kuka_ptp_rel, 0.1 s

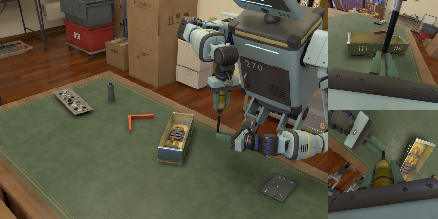R joints 129 2 -98 76 -74 86 10, 500 52 253, 0 0 -100, 89 -46 0, 33. L joints 50 35 -40 96 114 -46 106, 497 61 117, 17 -97 -18, -98 -17 0, 12. Torso joints 425. Base. Camera 1550 775 918, -62 -62 -48, -71 70 2

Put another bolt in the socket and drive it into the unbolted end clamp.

R: PTP_REL {A1 0.34, A2 -0.06, A3 0.30, A4 -0.18, A5 0.26, A6 0.42, A7 -0.06}
R: GRIP(0.4)
